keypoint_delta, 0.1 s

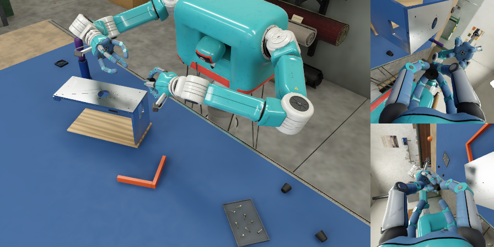R -213 607 986, 68 25 -69, 39 67 63, 45, tips 0 -29 123, 29 0 123, 0 29 123, -29 0 123. L -107 648 936, -65 34 68, -76 -31 -57, 18, tips 0 14 123, 16 0 123, 0 -18 123, -16 0 123. Base. Camera 910, 0 66 75, 100 -1 0

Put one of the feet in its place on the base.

R503502496499495496502503500t500500500i500500500m500500500r500500500 L476499497504471514480456501t500486492i480499489m500523486r520499489 B500500500
